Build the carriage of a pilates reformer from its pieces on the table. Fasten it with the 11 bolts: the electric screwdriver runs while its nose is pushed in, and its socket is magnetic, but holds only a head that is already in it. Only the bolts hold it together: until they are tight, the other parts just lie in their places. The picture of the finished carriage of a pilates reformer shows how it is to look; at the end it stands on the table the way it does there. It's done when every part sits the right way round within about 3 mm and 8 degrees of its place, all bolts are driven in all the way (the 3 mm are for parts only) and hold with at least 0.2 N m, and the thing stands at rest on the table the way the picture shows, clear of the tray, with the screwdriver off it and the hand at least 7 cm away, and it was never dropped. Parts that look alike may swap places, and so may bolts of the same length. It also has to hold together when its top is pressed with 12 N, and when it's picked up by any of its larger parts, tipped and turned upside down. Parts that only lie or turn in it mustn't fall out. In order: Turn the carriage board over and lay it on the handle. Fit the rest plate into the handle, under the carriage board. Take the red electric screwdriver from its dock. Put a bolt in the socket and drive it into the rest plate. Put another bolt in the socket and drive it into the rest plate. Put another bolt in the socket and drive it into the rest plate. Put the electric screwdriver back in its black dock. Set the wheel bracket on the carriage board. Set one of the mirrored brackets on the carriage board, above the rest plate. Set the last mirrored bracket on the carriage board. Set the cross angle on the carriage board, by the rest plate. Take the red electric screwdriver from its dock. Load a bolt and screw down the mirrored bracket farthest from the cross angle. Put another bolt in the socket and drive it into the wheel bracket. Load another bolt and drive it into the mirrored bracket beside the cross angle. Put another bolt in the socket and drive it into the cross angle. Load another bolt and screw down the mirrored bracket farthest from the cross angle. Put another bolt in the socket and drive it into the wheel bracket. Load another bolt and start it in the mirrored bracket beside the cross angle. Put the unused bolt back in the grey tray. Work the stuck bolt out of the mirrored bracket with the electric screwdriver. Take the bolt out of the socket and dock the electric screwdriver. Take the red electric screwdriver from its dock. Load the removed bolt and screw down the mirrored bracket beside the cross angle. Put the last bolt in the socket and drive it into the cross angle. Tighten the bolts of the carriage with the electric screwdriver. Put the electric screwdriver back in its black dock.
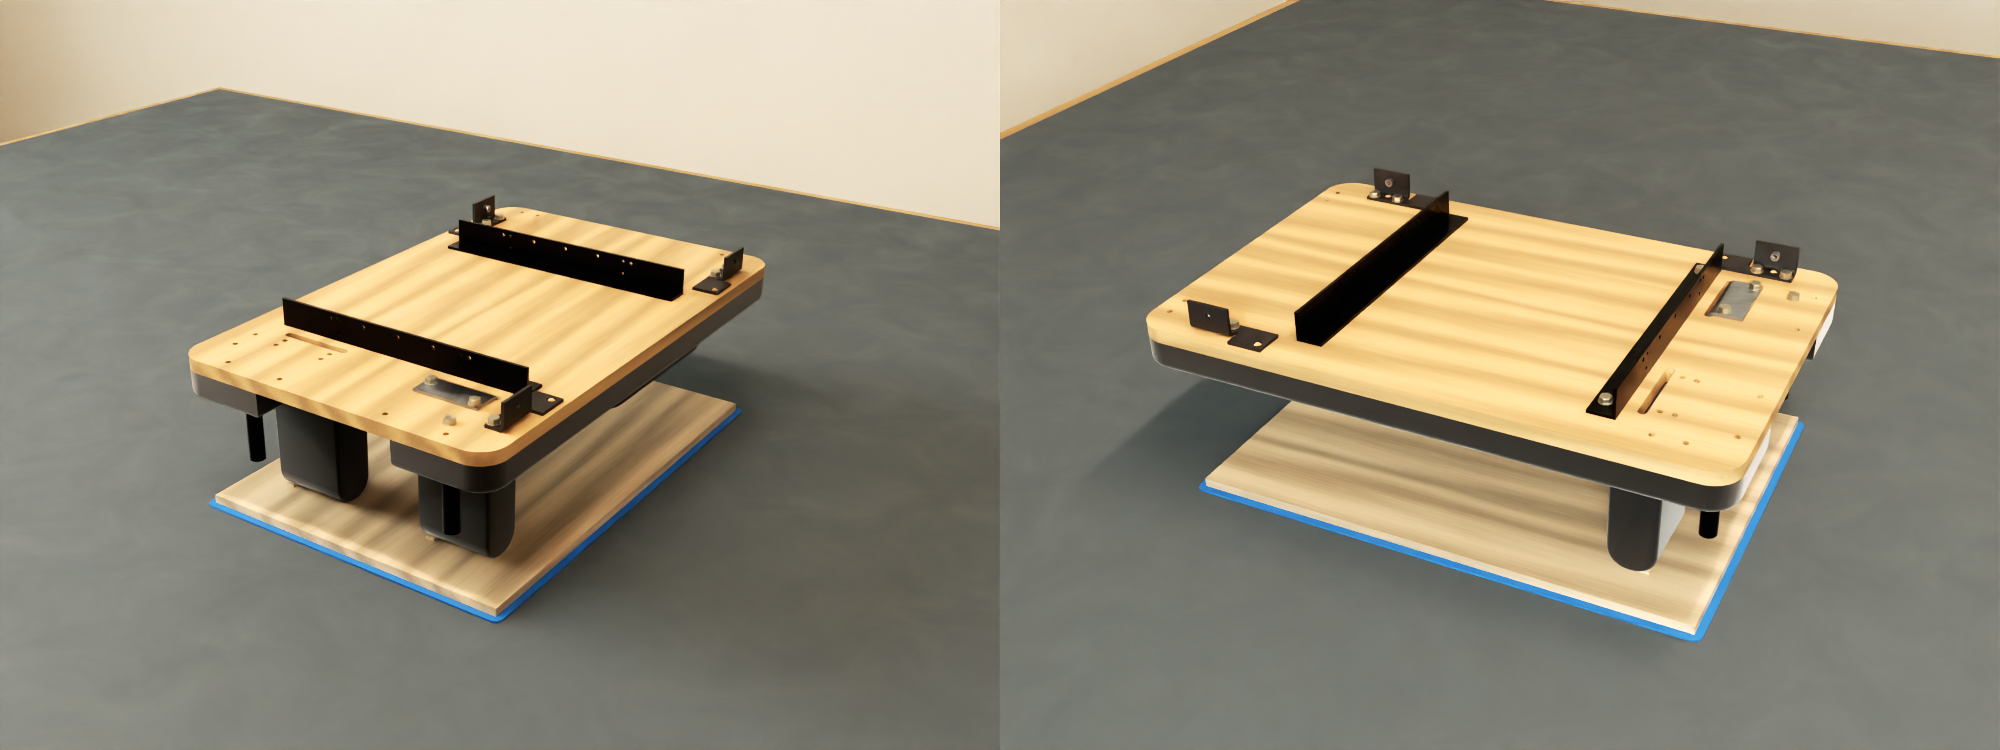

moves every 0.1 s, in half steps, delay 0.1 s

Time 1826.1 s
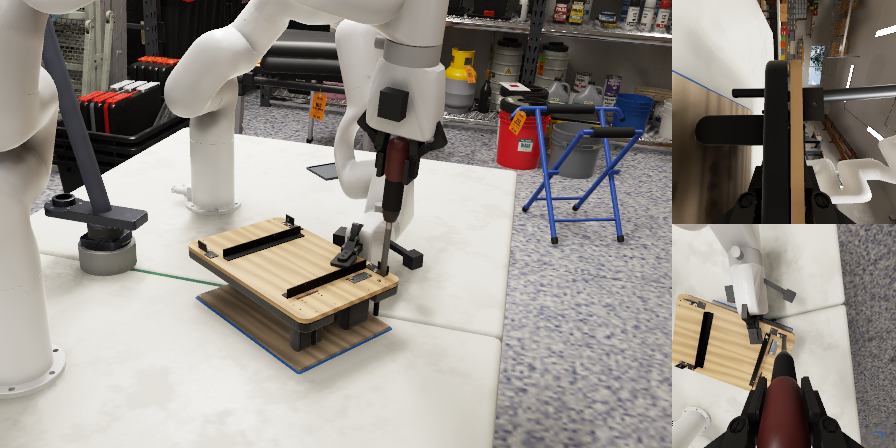C524 R525583487496600508591507459034e424517456 L508632500461501408499400499024e490538587

R503502499498478499500
R503502499498476499500
R503502499498476499500
R503502502498476499500
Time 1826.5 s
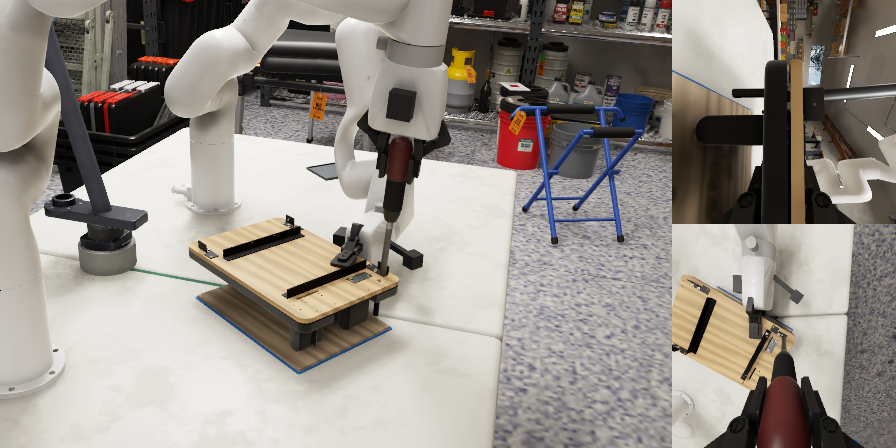C524 R526583487496600507596506473033e425517457 L508632500461502408499400499024e490538587

R504500500498476499500
R504502500498478499500
R503502499498478499500
R504502498498476499500
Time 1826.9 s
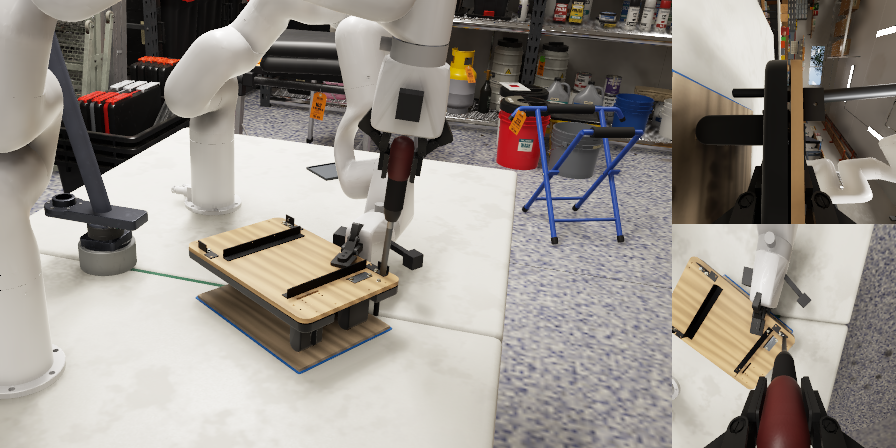C524 R527583487494600508599507492033e426518456 L508632500462501408499400499024e490538587

R503502502497476498500
R503502502496476500500
R504502500497476501500
R503500499498480499500
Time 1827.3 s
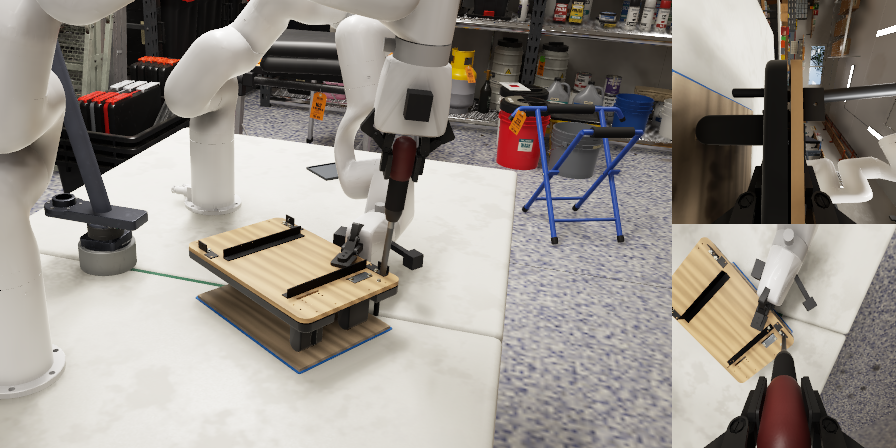C524 R527583488493600506600506508034e428519457 L508632500462501408499400499024e490538587

R502502501498488499500
R500502500
R501504498
R501502498
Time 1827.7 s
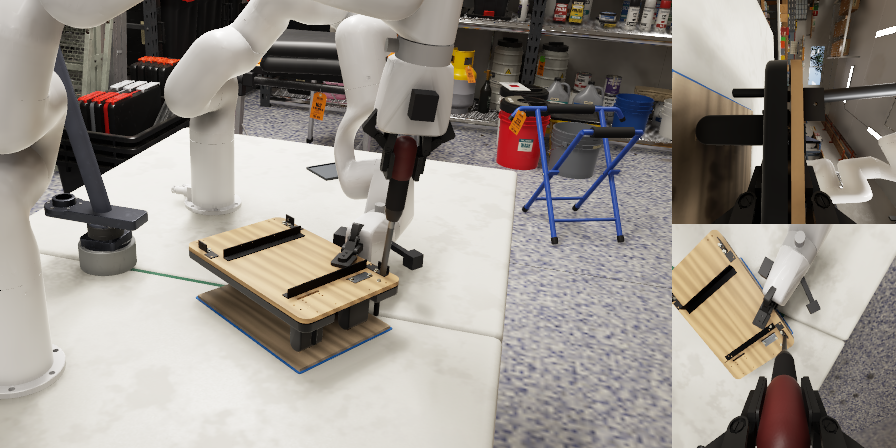C524 R527583488493600506599506513033e428519456 L508632500462502408499400499024e490538587

hold
hold
R501502498
hold
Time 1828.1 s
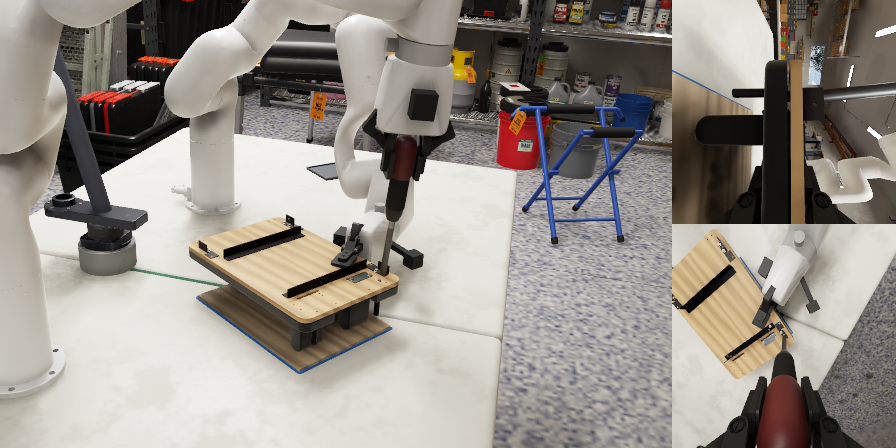C524 R528583488493600506599506513034e429519457 L508632500462501408499400499024e490538587

hold
R501502498
R500502500497496498500
R502502501497486498500
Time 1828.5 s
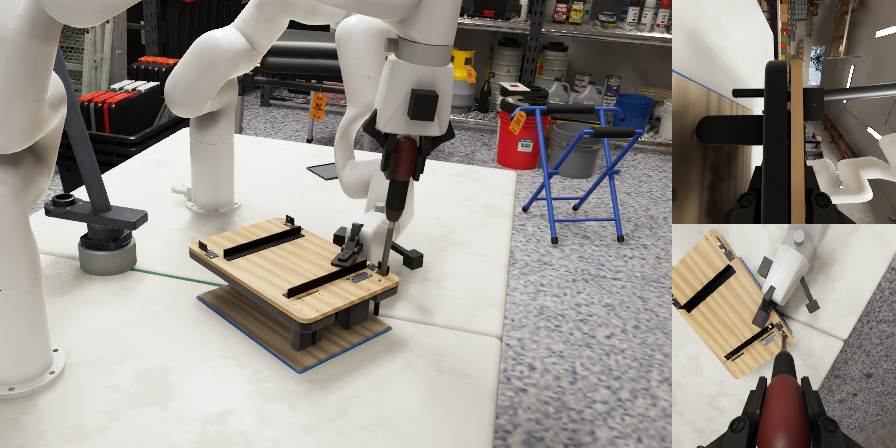C524 R528583488493600506599506514034e429519457 L508632500462501408499400499024e490538587

R501500503497480498500
R502500501497478501500
R502500501497476501500
R502500504498476499500
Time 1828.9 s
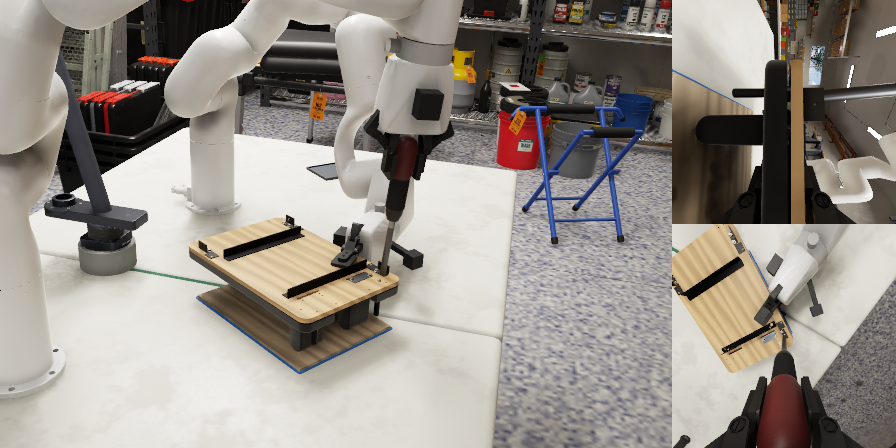C524 R528583488492600505595506530033e430520457 L508632500462502408499400499024e490538587

R502500504497476498500
R502500501498476499500
R502502501498476499500
R502502501498478499500
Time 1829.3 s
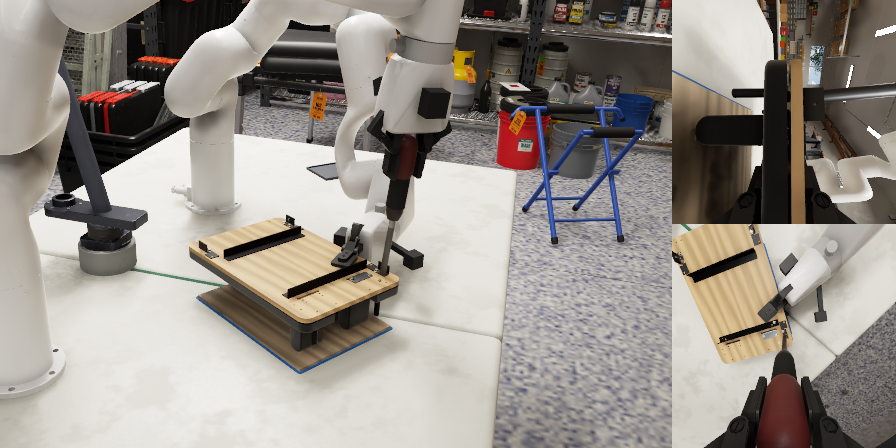C524 R528583489493600503588505548033e430520457 L508632500461501408499400499024e490538587

R501500505497476501500
R501502503498476499500
R500500504499476502500
R501500503498476499500
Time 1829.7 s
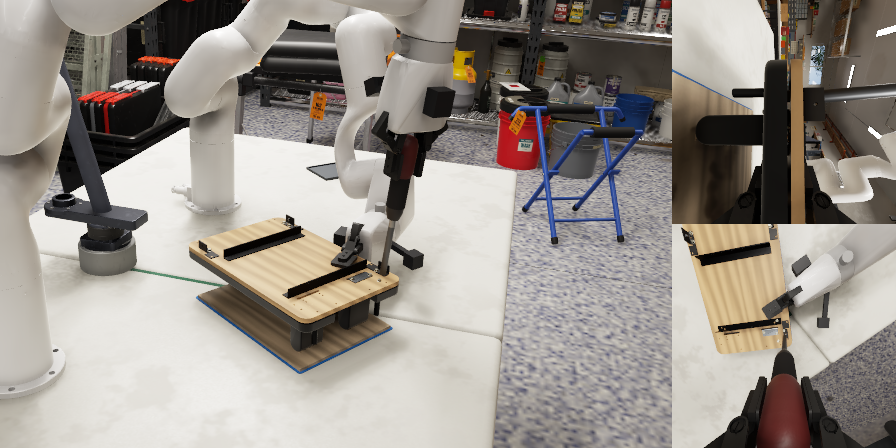C524 R529583490491600502580506560034e432521457 L508632500461502408499400499024e490538587

R500500504498476499500
R498500503497476498500
R500502504498476499500
R501504503498476499500
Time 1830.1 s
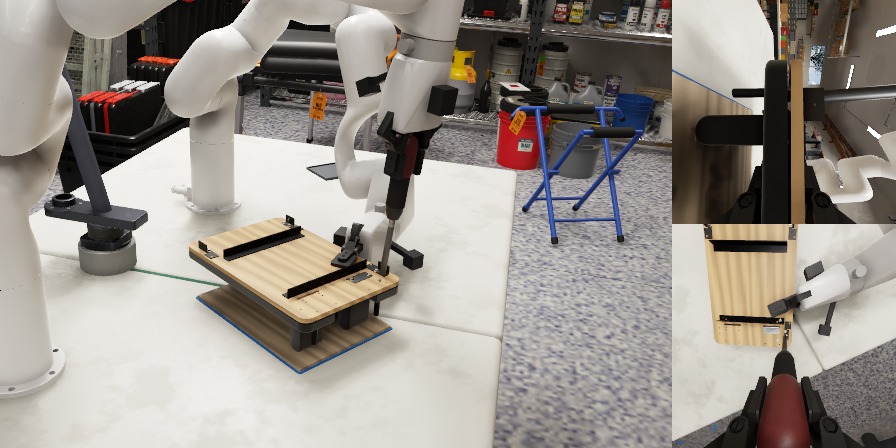C524 R528583491492600500568506574034e432521457 L508632500461501408499400499024e490538587

R501502503498476499500
R501500503499476497500
R500500504498476499500
R500500504498478499500
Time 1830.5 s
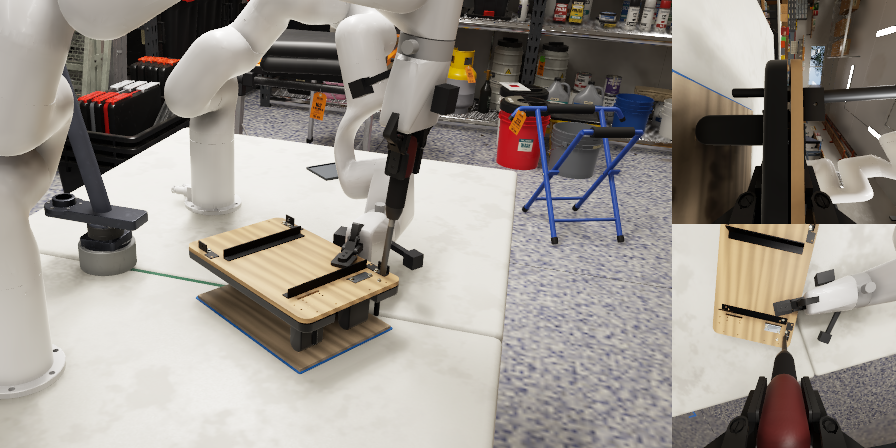C524 R528583492492600499554505584033e432521457 L508632500461501408499400499025e490538587

R500500504498476499500
R501502503498476499500
R501502503499482497500
R500502500498490499500
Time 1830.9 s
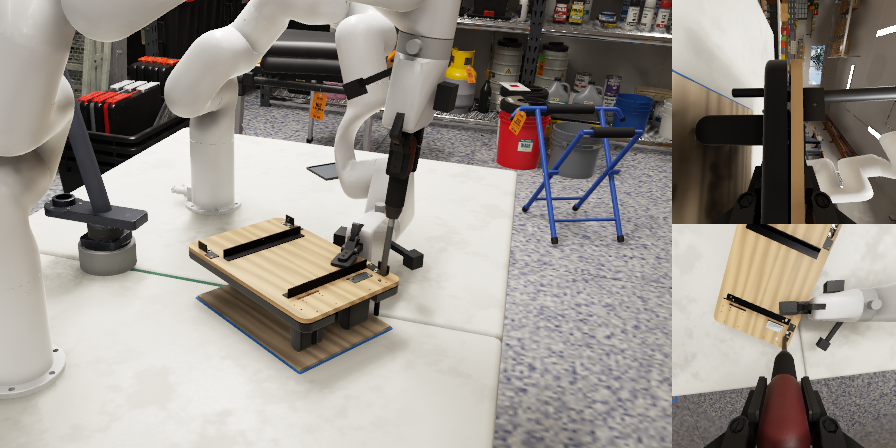C524 R528583493492600497540505592033e433521457 L508632500461502408499400498024e490538587

hold
hold
hold
hold
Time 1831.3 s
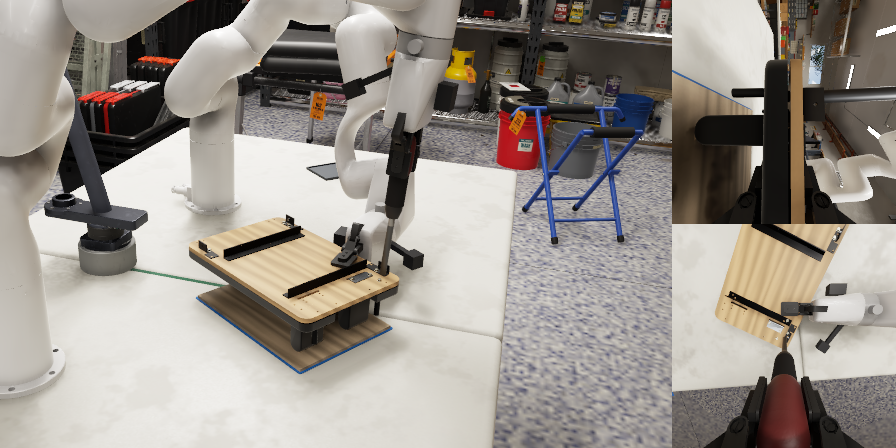C524 R528583493491600497538506592033e433522457 L508632500461501408499400499024e490538587

hold
hold
R503504499
R501500498
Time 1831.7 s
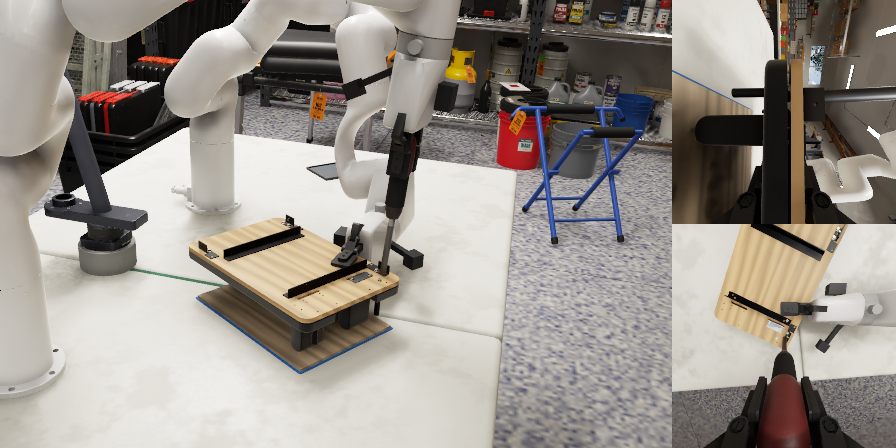C524 R528583493492600498538505592034e433522457 L508632500461501408499400499025e490538587

hold
hold
hold
hold
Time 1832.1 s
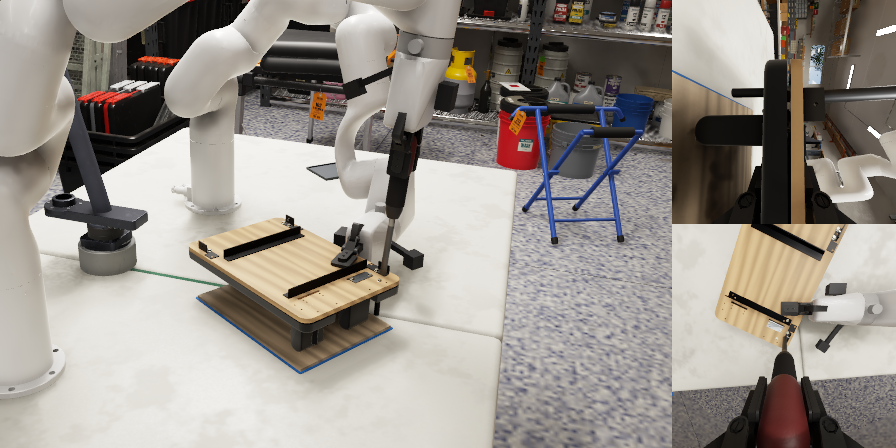C524 R528582493492600498538505592033e433522457 L508632500461501408499400499024e490538587

hold
hold
hold
hold
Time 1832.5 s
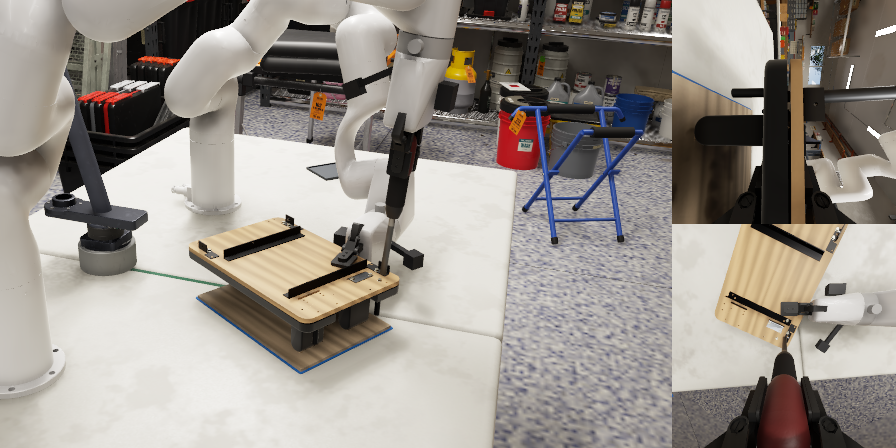C524 R528583493491600498538505592034e433522457 L508632500461501408499400499024e490538587

hold
hold
hold
hold
